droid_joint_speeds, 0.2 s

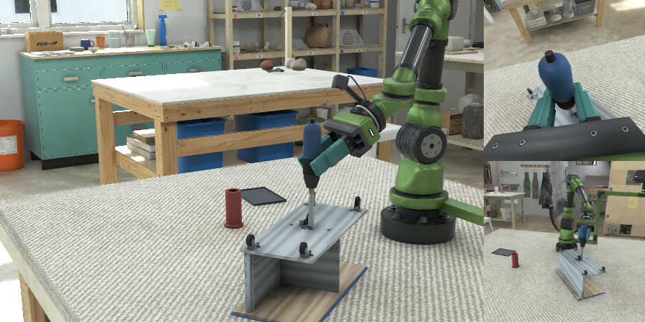R joints 11 -7 45 132 -93 33 -78, 399 150 248, 85 -4 -52, -5 -100 0, 33. Camera 1087 1149 540, -46 -85 -23, -88 48 -2

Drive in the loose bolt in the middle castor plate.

[0.01, 0.02, -0.01, -0.01, -0.03, -0.01, 0.01, 1.00]
